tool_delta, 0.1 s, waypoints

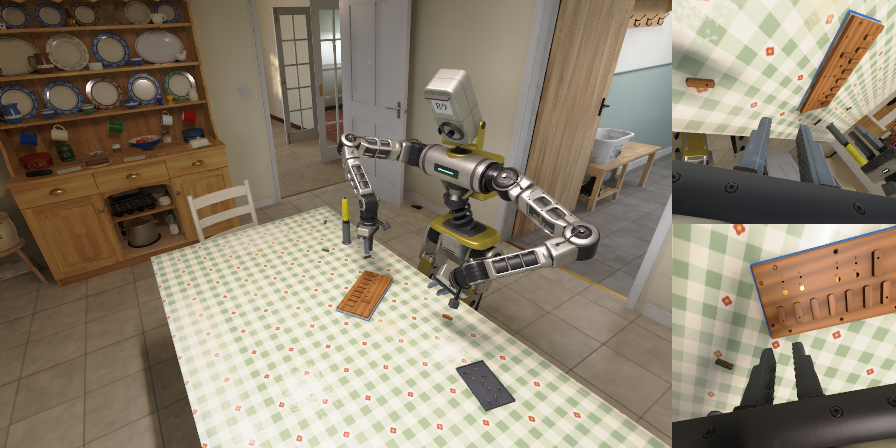R 95 789 1251, -1 100 0, -47 0 -88, 19. L 300 788 983, -36 72 59, -74 -60 29, 28. Base. Camera 936, -2 47 88, 100 5 0

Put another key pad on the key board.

R500500501500501501500 L498490506509504521500 B500500500
